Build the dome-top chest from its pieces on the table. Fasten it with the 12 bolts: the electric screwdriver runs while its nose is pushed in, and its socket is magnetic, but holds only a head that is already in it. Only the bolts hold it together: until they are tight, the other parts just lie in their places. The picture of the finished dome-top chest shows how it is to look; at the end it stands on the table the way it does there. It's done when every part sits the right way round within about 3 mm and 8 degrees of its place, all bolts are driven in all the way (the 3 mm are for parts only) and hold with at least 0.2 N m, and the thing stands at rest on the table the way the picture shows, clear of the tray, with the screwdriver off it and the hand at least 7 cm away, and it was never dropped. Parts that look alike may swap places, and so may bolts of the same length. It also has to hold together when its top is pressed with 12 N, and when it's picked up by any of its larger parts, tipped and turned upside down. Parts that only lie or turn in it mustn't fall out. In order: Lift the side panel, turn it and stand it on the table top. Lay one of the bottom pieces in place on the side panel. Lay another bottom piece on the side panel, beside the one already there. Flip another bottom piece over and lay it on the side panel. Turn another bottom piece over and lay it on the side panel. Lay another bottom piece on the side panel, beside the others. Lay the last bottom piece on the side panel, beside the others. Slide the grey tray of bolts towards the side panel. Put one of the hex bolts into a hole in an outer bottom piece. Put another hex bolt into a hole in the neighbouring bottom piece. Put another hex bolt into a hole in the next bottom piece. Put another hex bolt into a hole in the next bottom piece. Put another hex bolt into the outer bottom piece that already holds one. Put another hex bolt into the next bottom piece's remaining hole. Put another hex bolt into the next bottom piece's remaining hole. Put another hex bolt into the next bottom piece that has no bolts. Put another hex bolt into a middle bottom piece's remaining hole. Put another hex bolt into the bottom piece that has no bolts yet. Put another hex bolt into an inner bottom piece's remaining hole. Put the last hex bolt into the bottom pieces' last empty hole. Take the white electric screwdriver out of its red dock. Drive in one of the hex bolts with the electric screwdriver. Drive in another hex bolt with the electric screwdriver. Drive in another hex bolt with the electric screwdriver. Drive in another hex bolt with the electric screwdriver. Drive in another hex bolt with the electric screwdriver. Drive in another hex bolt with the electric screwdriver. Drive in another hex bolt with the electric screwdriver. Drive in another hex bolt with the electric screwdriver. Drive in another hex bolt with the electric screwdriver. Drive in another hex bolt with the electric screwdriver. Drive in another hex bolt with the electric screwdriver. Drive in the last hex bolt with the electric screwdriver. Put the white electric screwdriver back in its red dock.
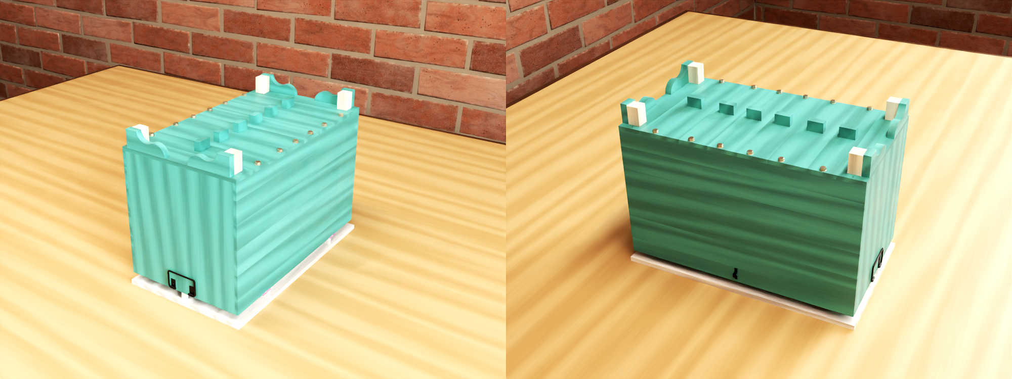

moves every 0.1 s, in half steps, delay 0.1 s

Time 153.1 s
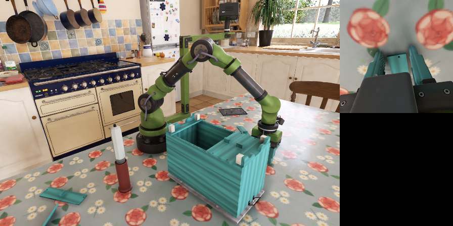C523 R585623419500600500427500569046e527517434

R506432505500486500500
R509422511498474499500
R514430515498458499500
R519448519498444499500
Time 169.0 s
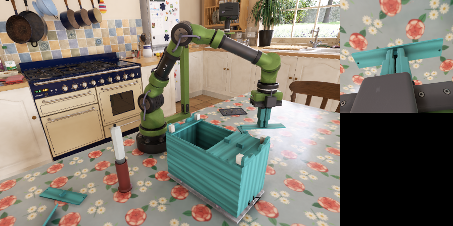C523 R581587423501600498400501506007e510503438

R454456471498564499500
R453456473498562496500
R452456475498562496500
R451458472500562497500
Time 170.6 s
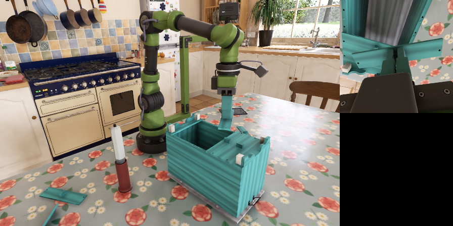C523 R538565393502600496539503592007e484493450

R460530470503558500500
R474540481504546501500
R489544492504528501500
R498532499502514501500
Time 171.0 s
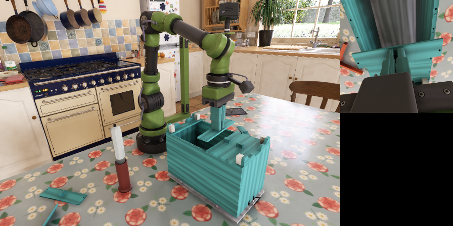C523 R531571387501600499570500571007e484493447

R500514500
hold
hold
hold
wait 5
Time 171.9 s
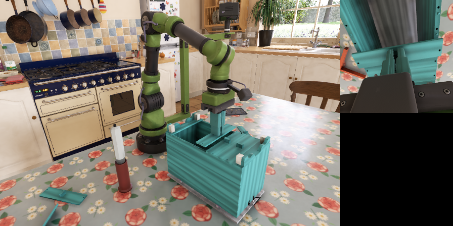C523 R531574387500600499573500568007e485494446

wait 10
R500502500
R499508502
R500516503
R502516501
R502512501
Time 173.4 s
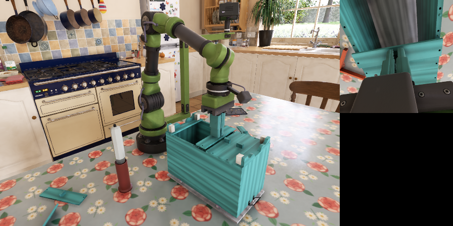C523 R531577388500600499573500568007e486494446

R501506498
R502504497
R501504496
R500504497
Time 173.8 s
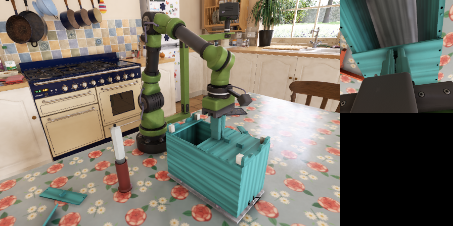C523 R531578387501600500573500568007e486494445

R500504500
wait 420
R500504500500500500515
R500504500500500500507
hold
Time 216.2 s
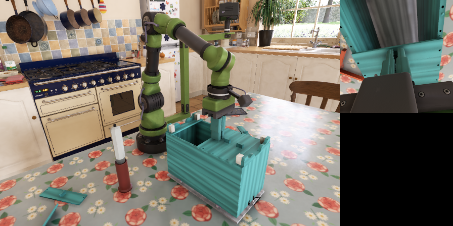C523 R531578387500600499573500568007e487494445

hold
hold
R500500500
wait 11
R500498500
R500478500
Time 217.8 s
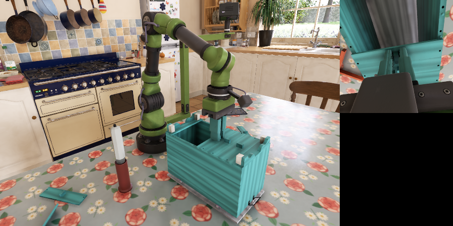C523 R531578387500600499573500568014e487494445

R497456498500500500516
R479438492502504501500
R456434483502508501500
R428454472503514502500
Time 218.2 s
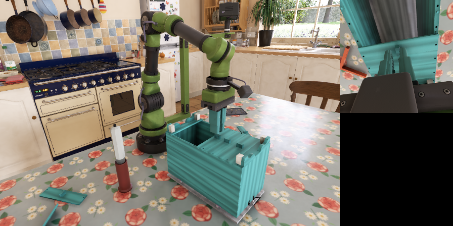C523 R530570386500600500574500568016e485494447

R408482467505518504500
R397502464505520504500
R396512463505520504500
R396520463503520502500
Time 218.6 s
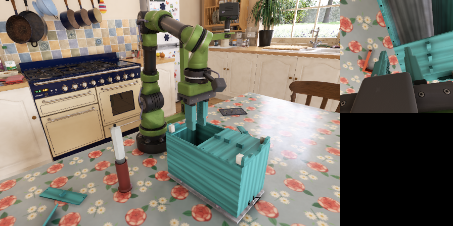C523 R512565380499600502581500558030e481493448

R397522464503518502500
R398524467503518502500
R398526467502518504500
R396528469500518503500
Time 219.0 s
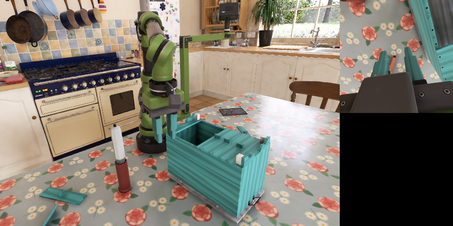C523 R490569372498600506589499546030e481494443

R396528469500518503500
R395528470499518502500
R394530472498518503500
R396530473498518503500e479516455
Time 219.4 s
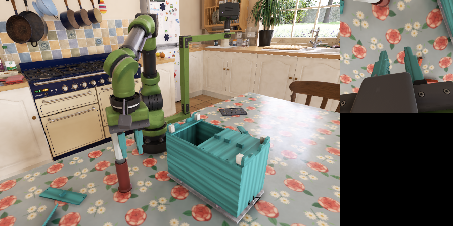C523 R467575365497600507594501534030e480496434

R397530474498518503500
R396532476496518502500
R396534476494516501500
R395534478494516501500
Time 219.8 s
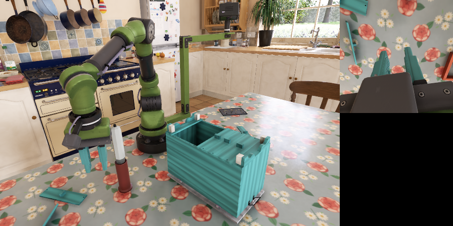C523 R445582359496600505598503521030e475500424

R397536479494516501500
R398540480494516501500
R401546480493514500500
R413554483493514500500
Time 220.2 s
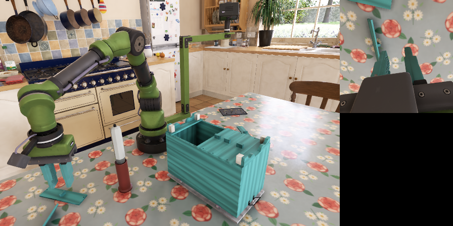C523 R423590354497600503600503509030e467508412

R432562488494512498500
R463558493497508498500
R488548496498504496500
R501528498
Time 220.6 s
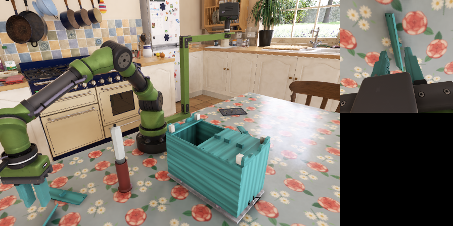C523 R408602351499600500600501500030e458516404

hold
hold
hold
hold
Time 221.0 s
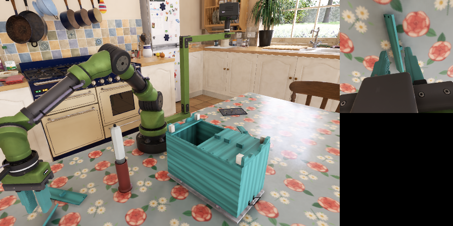C523 R408606351500600499600500500030e457518403

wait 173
R499500494496500502500
R502502477486500509500
R502506460475498514500
R504512451467496518500
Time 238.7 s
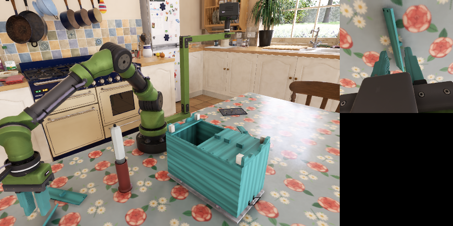C523 R408606347496600492600504500030e459517404

R501518454465498517500
R501526471473498513500
R498532486483500510500
R496532495
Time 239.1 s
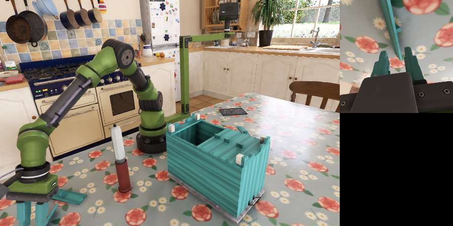C523 R409611340486595471599514499030e460514406

R496530499497500500500
R497524500
R499520502
R499514502
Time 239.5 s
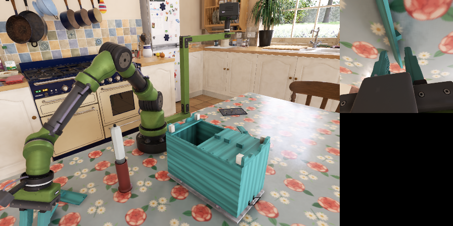C523 R408616339485594469599516499030e459516404

R498510499500500500470
hold
hold
hold
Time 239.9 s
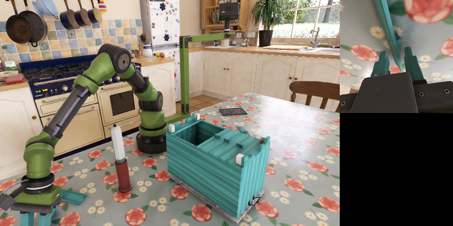C523 R408618339485594469599516499030e458517403

hold
hold
hold
hold
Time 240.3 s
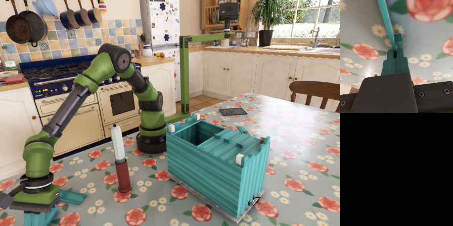C523 R407617339484594469599516499004e458517404

R504506501
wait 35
R504502501500500497500
R514484501501500486500
R527466500500500473500
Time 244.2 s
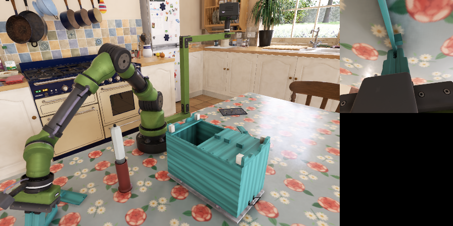C523 R407617339485594468599516499004e458517404

R536462499499500464500e484492515
R541474498499500457500e484504501
R546490499498500452500e483518490
R548500498498500449500e479526482
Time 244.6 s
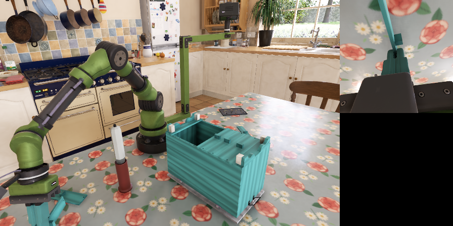C523 R415611339508595469600491499004e455516406

R548508498497500450500e478534479
R546518499497500453500e479540475
R540532500500500460500e478546472
R533538499499500467500e480546473
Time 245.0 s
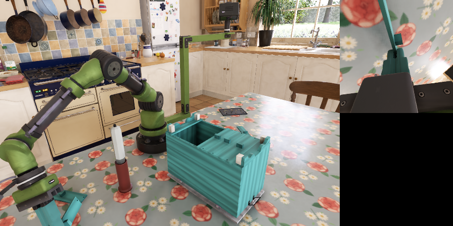C523 R425613339541585468590456499004e451522401

R518528499500500480500
hold
hold
hold
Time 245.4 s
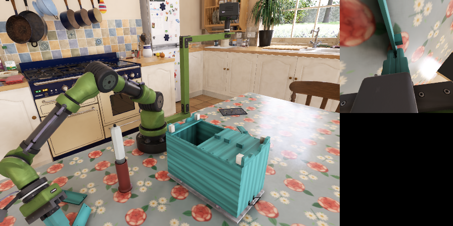C523 R429618339554578468582443500004e448529398

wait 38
R500500500500500500516
hold
hold
hold
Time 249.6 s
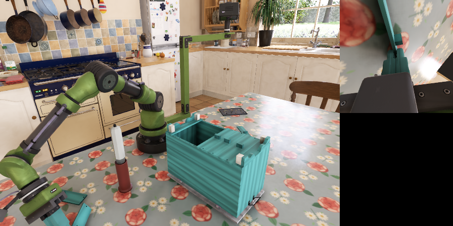C523 R429618339554578468582443500005e448529398

hold
hold
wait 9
R496502502
R492504501e503510492
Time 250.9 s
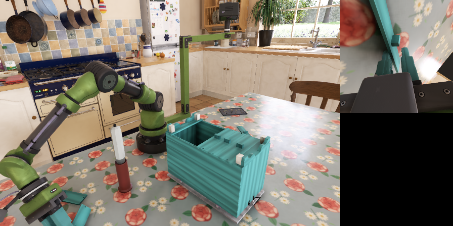C523 R429618339554578468582443500020e448529398

R487506501
R486504499e501514491
R483502500
R483498500e500512493
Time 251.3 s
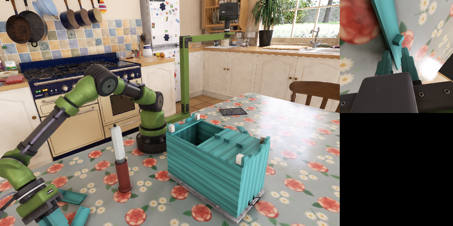C523 R426619339554578468582443499020e448531396

R486480499
R496460499500498503506e520488497
R506442502499486512500
R512438507497470520500
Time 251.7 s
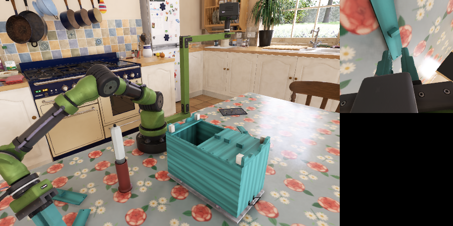C523 R424614339553579469583444501020e449532396

R515450511496456529500
R516466512495446534500
R515478513495442534500
R511486513494442532500
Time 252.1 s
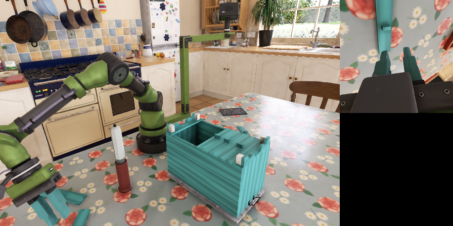C523 R427604341543589482588464532026e456524398

R508490513493440530500
R506492512494438528500
R503496510494438528500
R501498508494438525500
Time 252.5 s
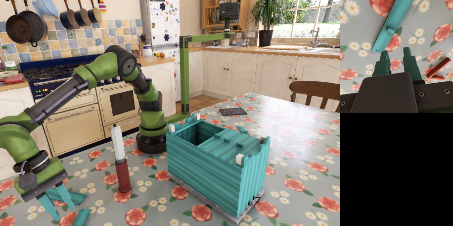C523 R429602344527596493570485570026e462519401

R500502507495438524500
R498506506497438525500
R500516503498438523500
R498524503497440520500
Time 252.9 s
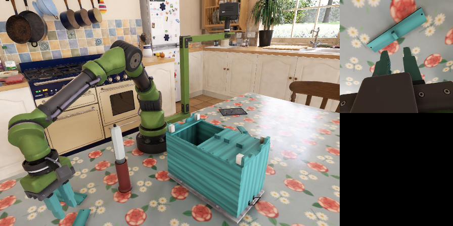C523 R429603345511599499532498595026e466516403

R499534502498452516500
R500538500499468512500
R500526500501484506500
hold
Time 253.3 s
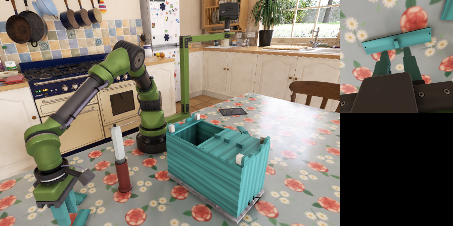C523 R429610346500600499502501600026e469516402

hold
hold
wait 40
R500508500
R499520502500498500500
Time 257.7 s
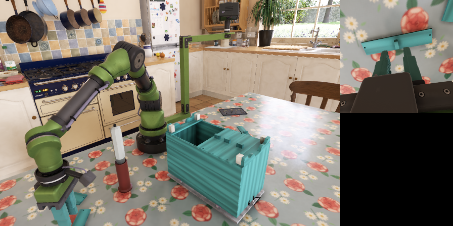C523 R429610345500600499501501600026e469516402

R500534503500496500500
R503544502500496500500
R502546501500496500500
R500540500500496500500
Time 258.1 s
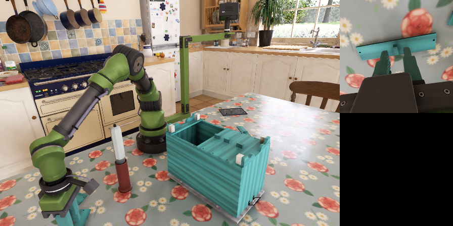C523 R429618346500600500499500600026e468518400

R500526500
R501512498
hold
hold
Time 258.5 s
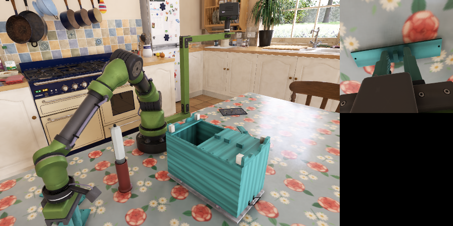C523 R429622346500600500497500600026e467521398

R500498500499500502474
hold
hold
hold
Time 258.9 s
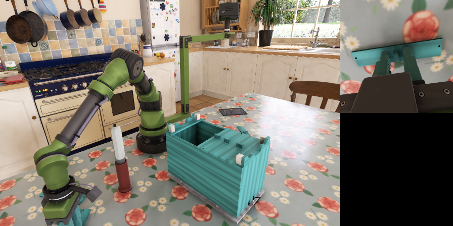C523 R429622346500600499497501600026e468521398

hold
hold
hold
hold
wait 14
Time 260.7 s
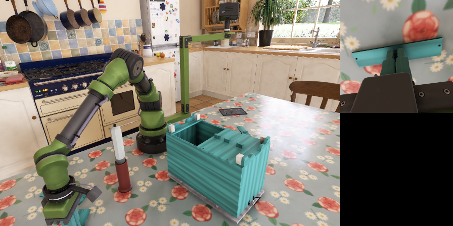C523 R429622346500600499497501600007e468521398

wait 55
R500496500
R500480500
R503458500500498500500
R512434501501492498500
R524418505500484497500
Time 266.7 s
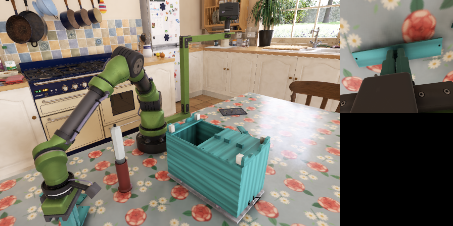C523 R429618346500600499497501600007e468519400

R543418512500472497500
R561426515500462497500
R573434516500456497500
R576442518498452496500
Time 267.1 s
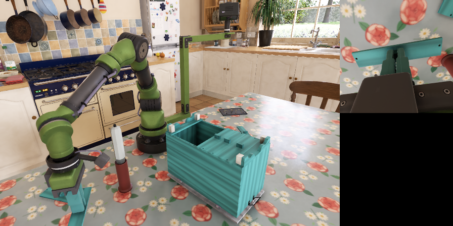C523 R438601348502600499478502597007e472509409

R577446520498452496500
R579450521498452496500
R579452523498452496500
R580452526498450496500
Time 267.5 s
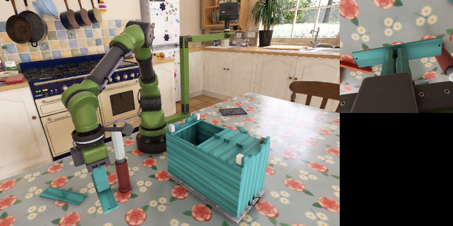C523 R454589352504600498445504584007e476501421

R580452529498450496500
R579454531497452498500
R578456532497452498500
R580458536497452498500
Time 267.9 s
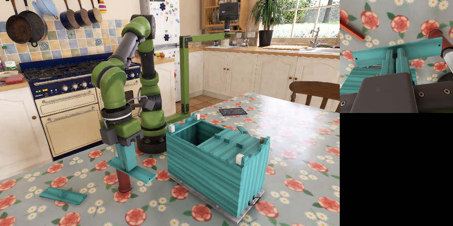C523 R471579359507600497419507558007e478496433

R578460540497452498500
R575462543498452499500
R576466546497450500500
R577470547497450500500
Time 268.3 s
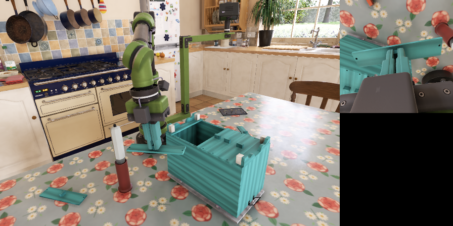C523 R488570368509600498404509525007e478493444

R577476547497450500500
R576482548498450503500
R577486551496448505500
R574490552496446505500
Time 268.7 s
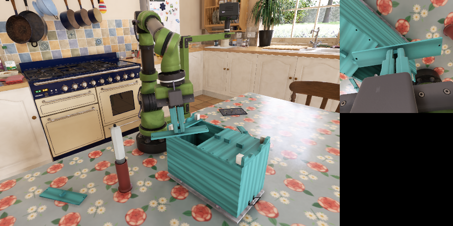C523 R504565378508600499401508488007e477492452

R572498550498446506500
R568508550498448506500
R558528543498452506500
R544542532501458506500
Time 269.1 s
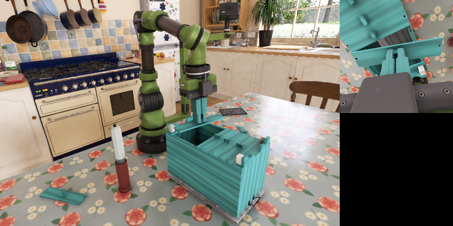C523 R520564390504600498413503450007e477492455

R523548517502472504500
R506542505502486504500
R500524500502494501500
hold
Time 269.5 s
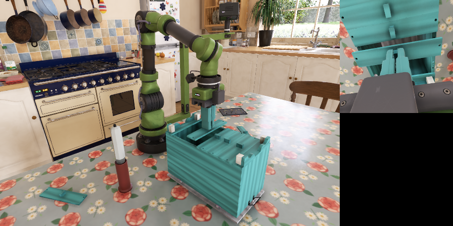C523 R525573394500600500426500432007e480493453

hold
hold
hold
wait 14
R500506500
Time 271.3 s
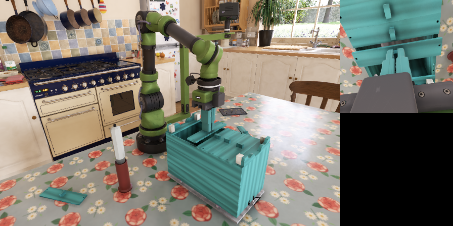C523 R525574394501600500427500432007e480493452

R502512501
R502514501
R500512500
R501508498
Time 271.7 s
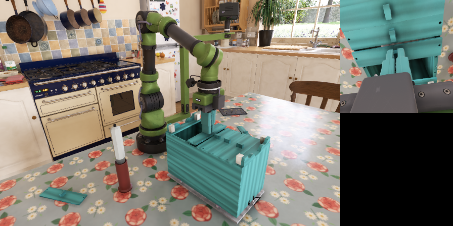C523 R526576394501600500427500432007e480493452

R502504497
R502504497
hold
R500504500
